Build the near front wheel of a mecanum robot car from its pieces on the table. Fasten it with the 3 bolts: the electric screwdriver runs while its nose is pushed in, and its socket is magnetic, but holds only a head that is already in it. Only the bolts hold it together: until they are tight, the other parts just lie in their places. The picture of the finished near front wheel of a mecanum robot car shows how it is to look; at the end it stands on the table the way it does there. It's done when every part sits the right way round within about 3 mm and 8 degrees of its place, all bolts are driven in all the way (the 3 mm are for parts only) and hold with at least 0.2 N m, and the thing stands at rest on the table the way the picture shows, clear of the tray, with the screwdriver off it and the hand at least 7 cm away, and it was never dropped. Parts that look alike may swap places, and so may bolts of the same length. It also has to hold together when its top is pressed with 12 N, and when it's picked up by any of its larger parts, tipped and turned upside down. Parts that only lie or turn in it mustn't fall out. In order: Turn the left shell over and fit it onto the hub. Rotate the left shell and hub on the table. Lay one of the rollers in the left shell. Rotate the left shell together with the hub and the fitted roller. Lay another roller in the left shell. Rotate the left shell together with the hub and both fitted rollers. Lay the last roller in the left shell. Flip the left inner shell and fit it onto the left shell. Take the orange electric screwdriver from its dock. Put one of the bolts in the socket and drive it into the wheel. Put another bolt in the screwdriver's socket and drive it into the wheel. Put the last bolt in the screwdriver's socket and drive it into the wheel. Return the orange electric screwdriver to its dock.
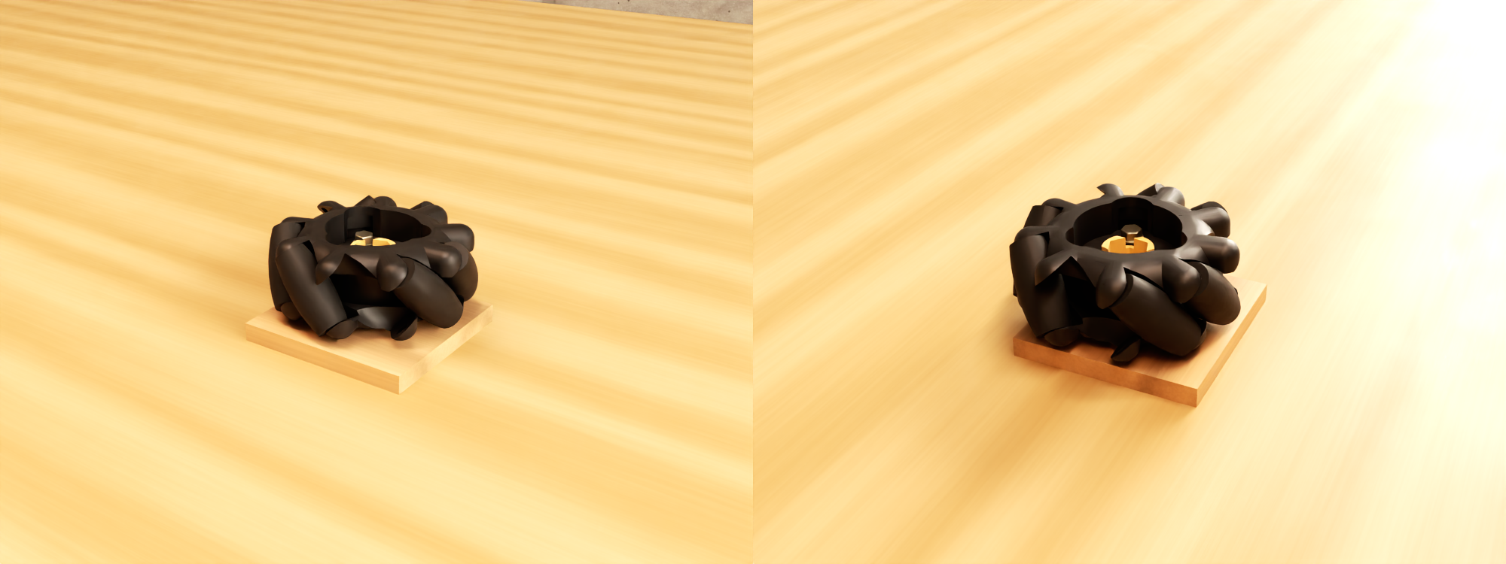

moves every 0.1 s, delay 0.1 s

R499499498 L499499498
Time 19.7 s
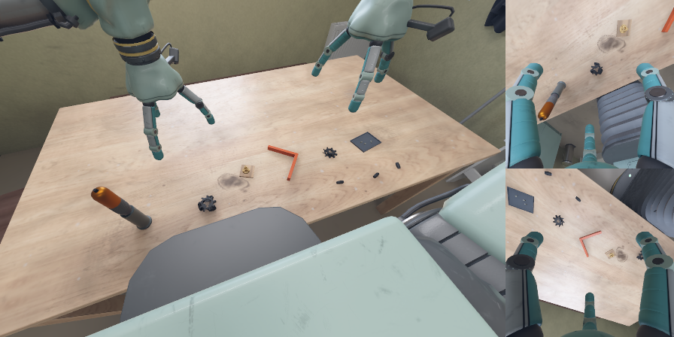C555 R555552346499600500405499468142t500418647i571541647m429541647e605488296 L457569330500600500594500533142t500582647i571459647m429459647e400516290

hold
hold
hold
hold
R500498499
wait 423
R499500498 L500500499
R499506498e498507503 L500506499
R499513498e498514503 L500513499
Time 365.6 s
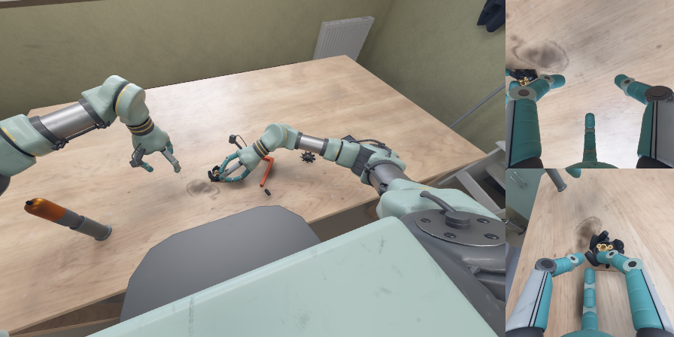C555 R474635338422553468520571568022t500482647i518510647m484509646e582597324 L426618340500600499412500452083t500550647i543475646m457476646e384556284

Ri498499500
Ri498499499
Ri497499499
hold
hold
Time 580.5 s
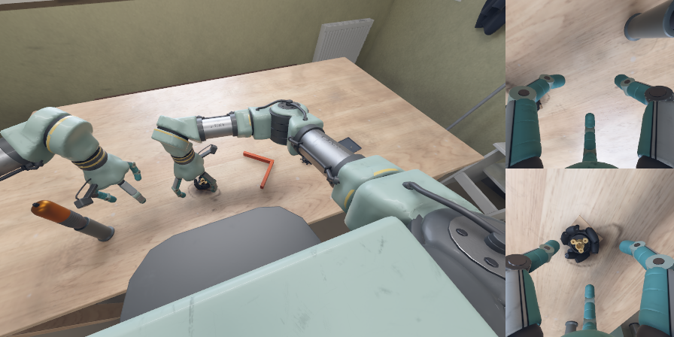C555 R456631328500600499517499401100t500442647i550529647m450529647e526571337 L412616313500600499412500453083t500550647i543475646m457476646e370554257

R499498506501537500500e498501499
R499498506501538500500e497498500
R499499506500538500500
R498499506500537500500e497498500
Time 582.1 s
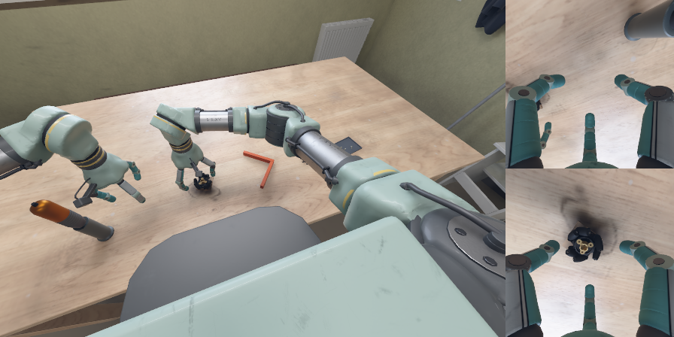C555 R453630337500600500400500497100t500442647i550529647m450529647e524572336 L412615313500600499412500453083t500550647i543475646m457476646e370554257

R500507503501518500500
R501507502
R501506500500504501500
hold
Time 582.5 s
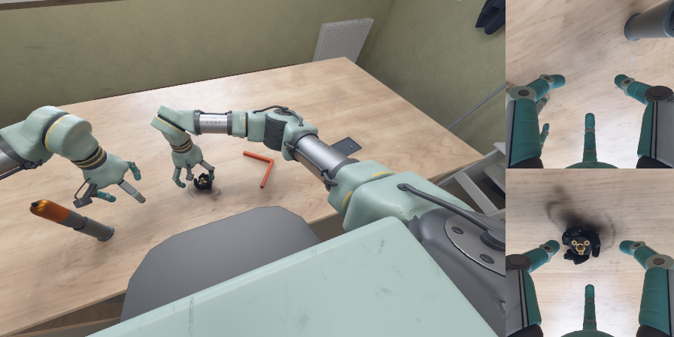C555 R453632339500600501402500521100t500442647i550529647m450529647e523575335 L412616313500600499412500453083t500550647i543475646m457476646e370554257

hold
R501499500500500500500
hold
hold
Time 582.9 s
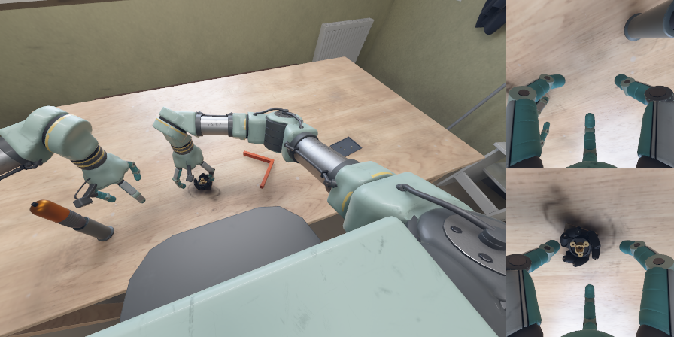C555 R453633339499600500403499522100t500442647i550529647m450529647e523576334 L412616313500600499412500453083t500550647i543475646m457476646e370554257

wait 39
R501499499
R500500499
R499501500
R498502499
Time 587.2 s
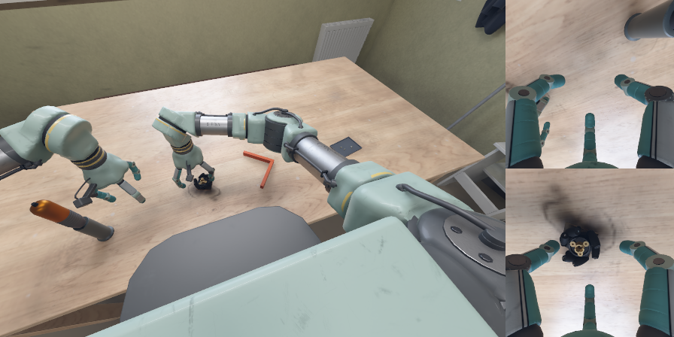C555 R452633339500600500403500522100t500442647i550529647m450529647e523576334 L412616313500600499412500453083t500550647i543475646m457476646e370554257

hold
R498500498
R499499499
hold
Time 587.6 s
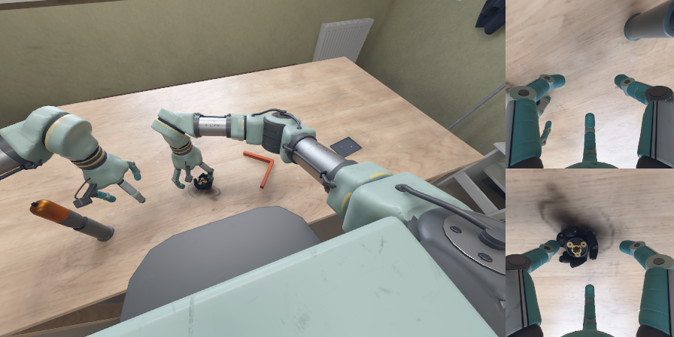C555 R451634339500600500403500522100t500442647i550529647m450529647e522576334 L412616313500600499412500453083t500550647i543475646m457476646e370554257

R500498500
R501497501
R501496502
R502496502
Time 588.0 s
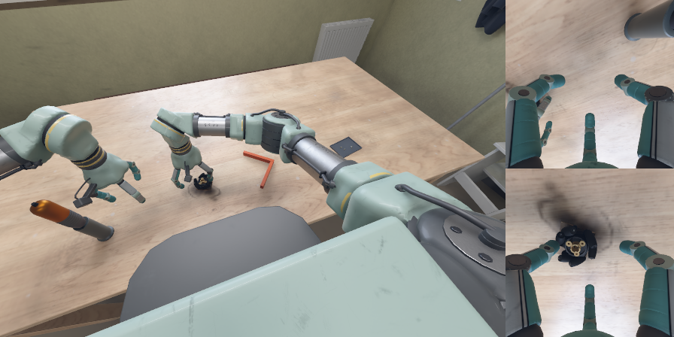C555 R451634339500600500403500522100t500442647i550529647m450529647e521576334 L412616313500600499412500453083t500550647i543475646m457476646e370554257

hold
R502497500
hold
hold
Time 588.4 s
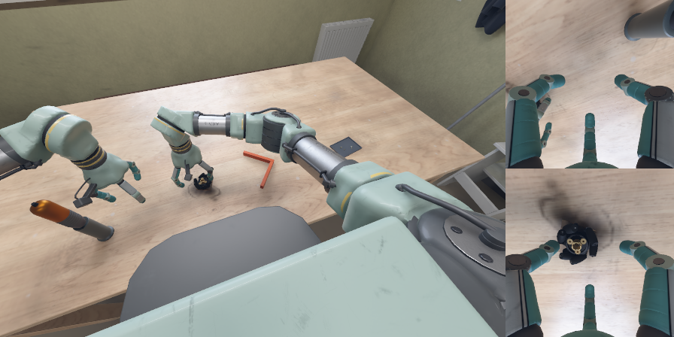C555 R451633340500600500403500522100t500442647i550529647m450529647e522576334 L412616313500600499412500453083t500550647i543475646m457476646e370554257

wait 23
R502499499
R502501498
R502502497
R501502496
R501501497
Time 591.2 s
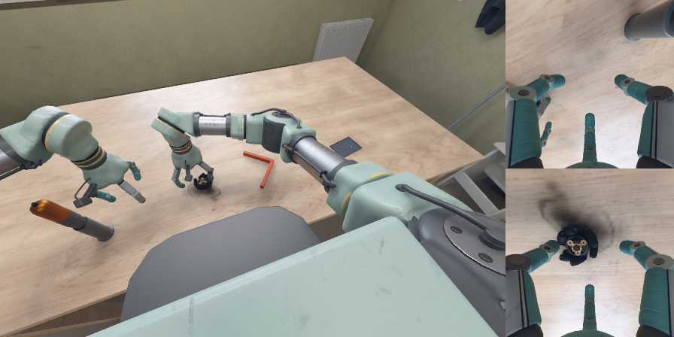C555 R451634339500600500403500522100t500442647i550529647m450529647e522576334 L412616313500600499412500453083t500550647i543475646m457476646e370554257

hold
R502498499
R503497500
R503496501
